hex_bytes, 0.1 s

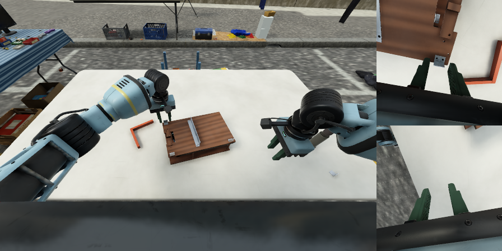R 300 424 219, 0 100 0, 0 0 100, 34. L -113 497 432, 2 100 -4, -97 1 -25, 34. Base. Camera 605, 0 78 62, 100 0 0

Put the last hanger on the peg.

800800800800800800B117F77FB76B800800800B05800800800
